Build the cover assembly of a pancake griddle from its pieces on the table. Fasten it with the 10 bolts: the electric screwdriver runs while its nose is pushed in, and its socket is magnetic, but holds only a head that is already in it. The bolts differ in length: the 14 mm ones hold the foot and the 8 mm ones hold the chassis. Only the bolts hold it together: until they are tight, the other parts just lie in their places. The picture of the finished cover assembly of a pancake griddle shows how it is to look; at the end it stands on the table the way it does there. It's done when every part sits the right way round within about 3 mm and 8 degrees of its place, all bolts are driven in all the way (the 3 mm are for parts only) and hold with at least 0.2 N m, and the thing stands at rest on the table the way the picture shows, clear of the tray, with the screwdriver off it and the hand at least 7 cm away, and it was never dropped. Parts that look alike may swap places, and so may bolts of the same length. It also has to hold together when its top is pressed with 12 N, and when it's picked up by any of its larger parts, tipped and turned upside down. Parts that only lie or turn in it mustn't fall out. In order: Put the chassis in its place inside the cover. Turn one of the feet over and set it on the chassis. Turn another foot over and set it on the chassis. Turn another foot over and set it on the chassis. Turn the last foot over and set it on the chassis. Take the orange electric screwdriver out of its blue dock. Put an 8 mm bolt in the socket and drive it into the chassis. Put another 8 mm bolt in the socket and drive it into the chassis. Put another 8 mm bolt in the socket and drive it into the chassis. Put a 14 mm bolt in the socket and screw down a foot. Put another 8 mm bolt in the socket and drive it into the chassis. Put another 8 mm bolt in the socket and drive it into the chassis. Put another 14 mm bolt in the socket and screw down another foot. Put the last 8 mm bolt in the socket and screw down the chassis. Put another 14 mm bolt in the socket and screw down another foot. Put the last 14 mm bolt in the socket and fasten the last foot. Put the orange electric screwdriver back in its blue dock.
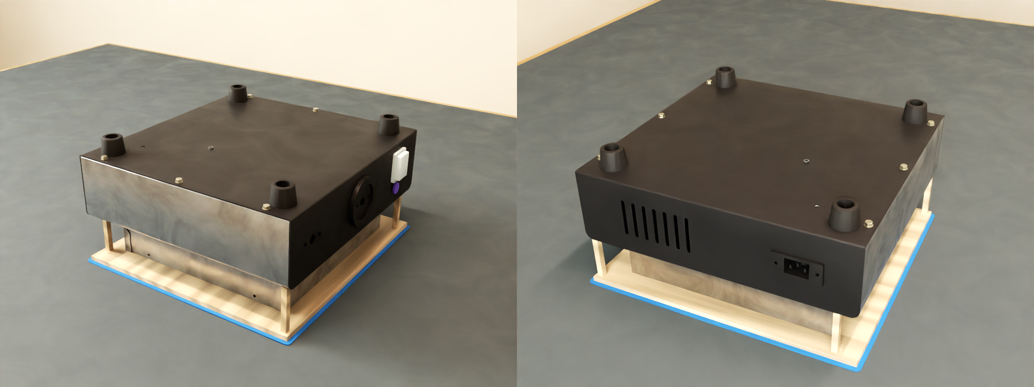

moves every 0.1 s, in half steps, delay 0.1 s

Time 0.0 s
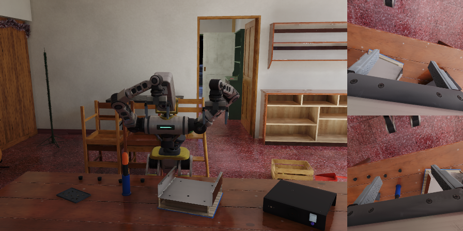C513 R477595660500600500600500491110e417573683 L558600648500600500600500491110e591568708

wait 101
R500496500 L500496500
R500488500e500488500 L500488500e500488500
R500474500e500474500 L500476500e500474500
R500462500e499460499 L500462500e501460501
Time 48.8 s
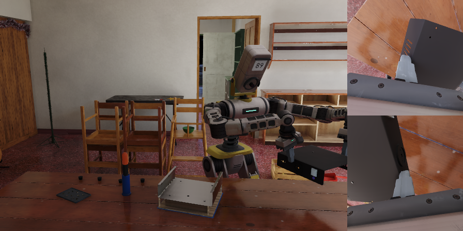C513 R638626572525596513414528458000e553587572 L704625581477596487415473456000e716590658

R570484585503528486500 L523494511500534500500
R570486582501526487500 L520496511500532500500
R569492578500526486500 L518496513501532501500
R570494577500528486500 L517496514501532501500
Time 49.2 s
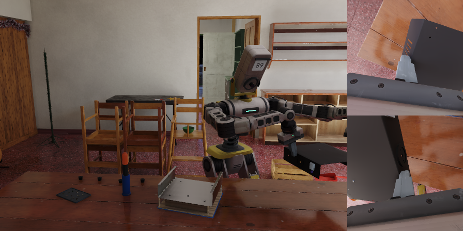C513 R648625589529595508408530476000e561586572 L715625584480598493406479473000e716588658

R572492575500528486500 L515496516501532499500
R575488575499528484500 L517496517501532499500
R576488571499528484500 L518496518501532501500
R576488565499528484500 L515498518501532501500
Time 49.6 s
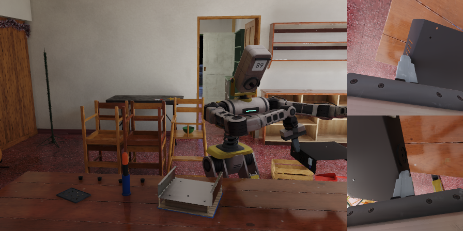C513 R659626606533594503406533494000e574585575 L723625588485599498401485493000e716586658

R575492561497528486500 L514498517503530500500
R575492558496528487500 L510498518503530500500
R575492556496528487500 L510498521501530501500
R575492550494528486500 L511498523501528501500
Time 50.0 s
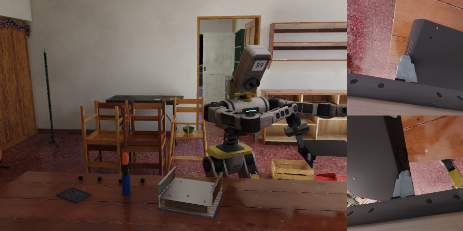C513 R670626619535594498407535509000e591584582 L730625590489599500401489510000e717584659

R572492544494528486500 L510498521503526500500
R559492529494522489500 L503498520503520500500
R544492513496516490500 L496498516503514503500
R530492496 L490500513
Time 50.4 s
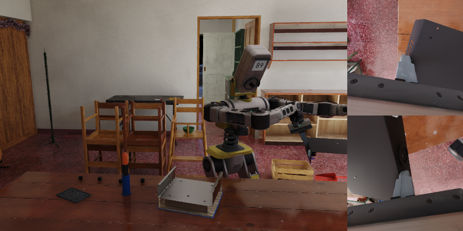C513 R682626633537593491411538524000e605582592 L736624594494600500404494527000e718584661

R520494486494506491500
hold
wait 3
B500500499
R513492476 L482498504 B500500495
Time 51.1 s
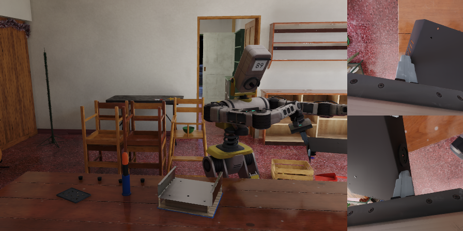C513 R683626634537592490411538526000e607582594 L736624594494600500404494529000e718584662

R510492470496508493500 L477498497504504507500 B499500488
R506492463496510493500 L469500486506508506500 B499500480
R502492462494510491500 L462500479504510504500 B499500472
R500494458493510493500 L459500476504508504500 B498500464
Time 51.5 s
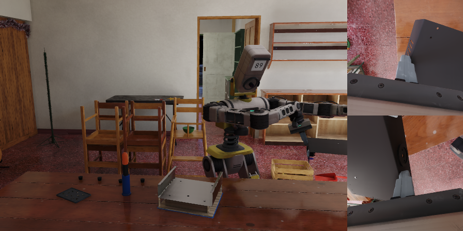C513 R681626631537592489412538529000e603582593 L733624590494600501405494532000e716583655

R499494456494512494500 L459500476504508507500 B498500457
R495492458494512494500 L458498480506508506500 B498500451
R496492459493512493500 L458498483506508506500 B497500444
R495492460493510493500 L460500486506508506500 B497500438
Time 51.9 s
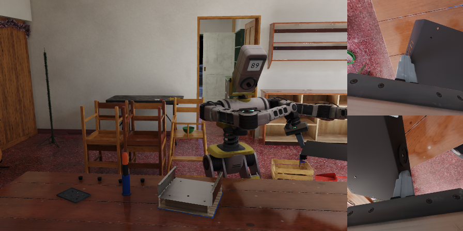C513 R670626617534592483419538545000e588582592 L713624566494600502413494549000e706582636

R493492462492510494500 L460498491506508506500 B497500433
R492494463493510496500 L463498494506508503500 B497500429
R493494465493510496500 L465500498506506503500 B496501425
R493492467 L467500501506506503500 B496501422
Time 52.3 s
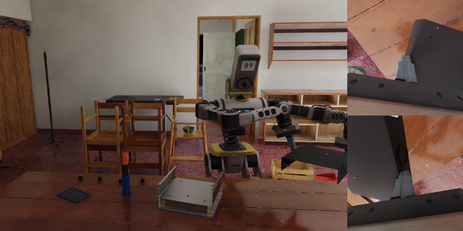C513 R651626603529592475432538563000e567582595 L681624543495600503427494569000e688581613

R492492469490508496500 L472500506507506504500 B496500419
R490492470490508496500 L473500510 B496500417
R489492472492508497500 L474498511506504503500 B496500416
L482498513 B496500415
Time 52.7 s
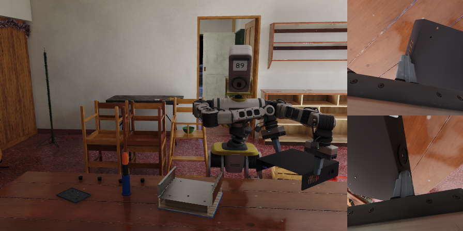C513 R628626593521592468451539578000e544583607 L641625528496600505448494585000e663581594

B496500416
B496501417
R496492476 L498498518 B496501419
R496492476 L504498518 B496500421
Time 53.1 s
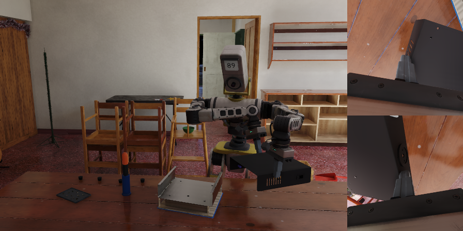C513 R606626590514592464470538588000e526582624 L604625523497600505469495595000e637581582

R496492476490504501500 L508500517508500500500 B497500424
R497492477490502501500 L511500517 B497500428
R499494476492500503500 L520500514508498500500 B497500433
R502494476492500503500 L525498514507496499500 B497500439
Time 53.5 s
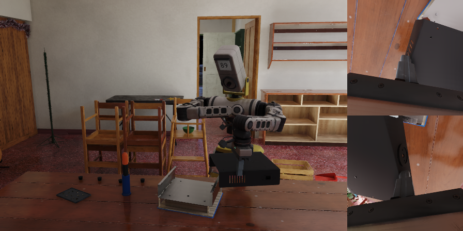C513 R585626592505592462491539592000e515582643 L567624527499600505491495599000e614581576

R504492476492500503500 L528498511507496499500 B497501445
R503492475492500503500 L531500509 B498501451
R503492475492500503500 L535502507508496497500 B498500457
R503492475492498503500 L535500507508496497500 B498500464
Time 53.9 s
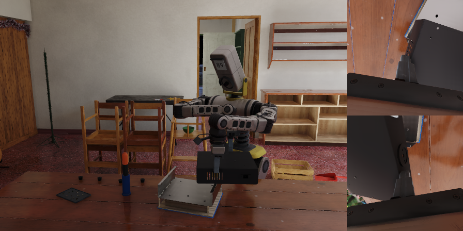C513 R570626596499592462506538592000e511582657 L543624535499600505507495600000e602582573

R504492476492498503500 L535500507507496499500 B499500471
R507492473490498504500 L541500504507494499500 B499500479
R509494472492496503500 L544500502508494497500 B499500487
R507492473492496503500 L544500502508494497500 B500500494
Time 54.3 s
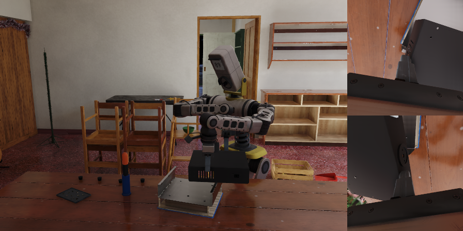C513 R566626598497592462510538592000e512582663 L536624538499600505511495599000e598583571

R502492476 L534498506 B502500489
R483494480 L507500516506502497500 B505500473
R459494490493512504500 L467500532506508497500 B508499455
R441492500493516504500 L440500548507514496500 B511499443
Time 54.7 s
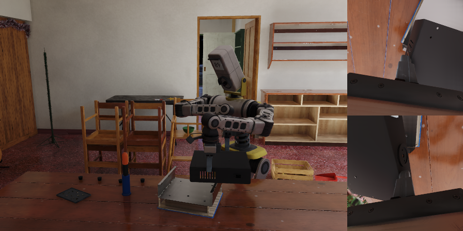C513 R567626597497592461509539592000e512583665 L538624537499600506511494599000e597583569

R442492501493516504500 L446500548507514496500 B511499440
R459494496 L473498535 B510500446
R482492484491506506500 L510498516 B507500460
R500492472491498506500 L541500493504494496500 B504500478
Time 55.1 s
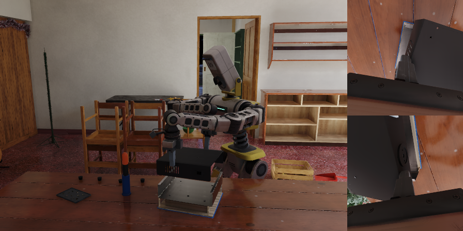C513 R542626605489592464530538587000e501583682 L499625554501600506534494594000e563582575

R514492463493492507500 L565500475507488496500
R517492460493492507500 L572500471507488496500
R510492468493494507500 L558500482507492496500
R496494476 L534500500
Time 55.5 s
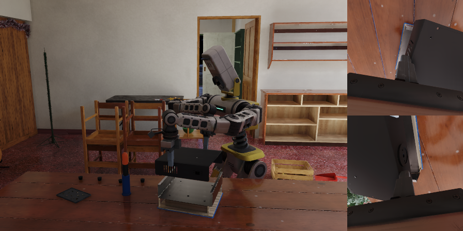C513 R542626604489592463530539587000e504583681 L499624552500600506533494594000e567583569

R485494482493502504500 L518500510
hold
hold
hold
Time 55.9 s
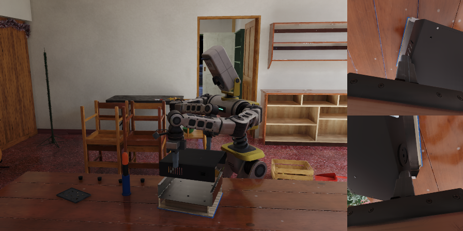C513 R544626602490592463527538588000e505583679 L503624550500600506531494595000e571584567

hold
hold
R500500500500500500500 L500500500500500500500
hold
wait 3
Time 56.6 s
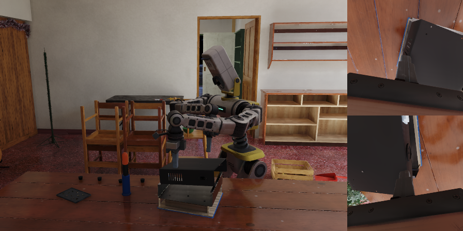C513 R544626602491593463527538588000e505583679 L503625550500600505531495595000e571584567

hold
hold
hold
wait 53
R499504501 L499504501
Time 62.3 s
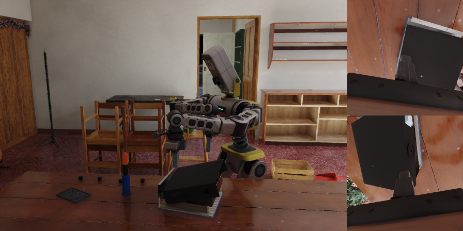C513 R544626602490592463527538588000e505583679 L503624550500600506531494595000e571584567

R496510501 L497510503
R494518503 L496518504
R496522504500502500500 L493522504500502500500
R497524506 L493524504
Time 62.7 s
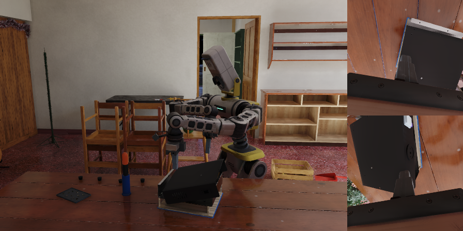C513 R543628603490592463527538588000e505584680 L502627551501600506531494595000e570584567

R496524504 L493524504
R496520501 L494522503
R494516500501500501500 L496518501
R497514500 L497516500501502501500
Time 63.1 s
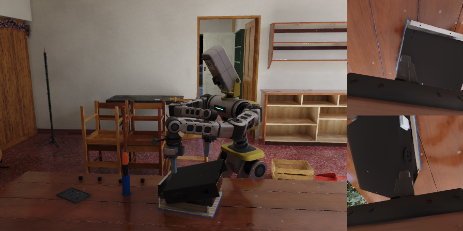C513 R542633604490592463528538588000e504586681 L501632551501600506532494595000e569587568

R500514500 L497514500
R500512500 L499512499500500500500
R499508499 L499508499
R499504496 L499506496
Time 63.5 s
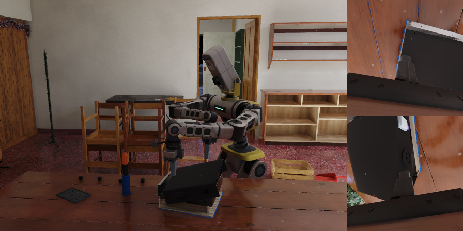C513 R542636604489592463528538588000e504588681 L500635551500600506532494594000e569588568

R500502494
R499500496 L499500496
R499500496 L497500497
hold
